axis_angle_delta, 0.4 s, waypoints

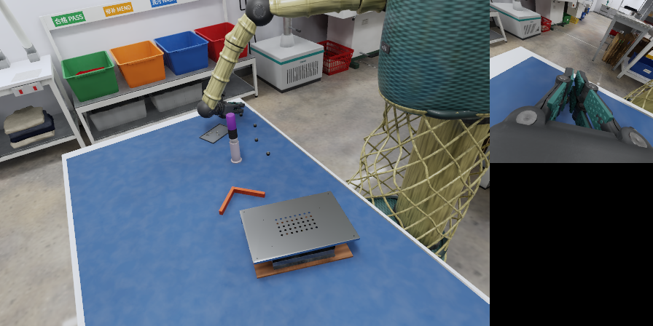R 705 -429 50, -69 -61 -39, -66 75 -1, 6. Base. Camera 724 1043 831, -1 -79 -61, -99 8 -9

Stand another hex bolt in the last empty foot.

position: 0.0 0.0 -0.3; gripper: 0.0
base: 0.0 0.0 0.0
